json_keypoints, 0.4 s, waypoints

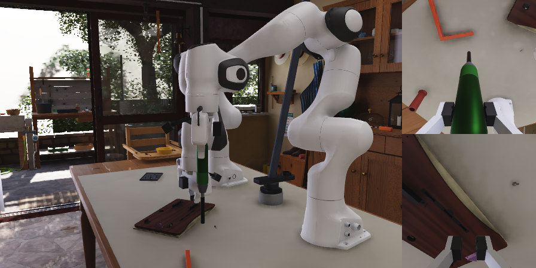R 380 57 91, 1 0 -100, -4 100 0, 16. L 470 317 312, 1 0 -100, -50 -86 0, 33. Camera 863 1145 487, -42 -90 -14, -90 43 -1
{"right": {"points": [379.0, 56.3, 210.5, 380.3, 38.8, 90.5, 379.0, 74.3, 90.6]}, "left": {"points": [469.1, 317.5, 431.5, 456.5, 294.3, 311.5, 483.1, 339.8, 311.5]}}

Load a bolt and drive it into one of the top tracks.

{"right": {"points": [363.5, 87.6, 203.1, 371.2, 75.1, 83.0, 355.9, 101.4, 83.2]}, "left": {"points": [469.2, 317.6, 432.6, 464.8, 308.5, 312.6, 474.9, 325.7, 312.5]}}
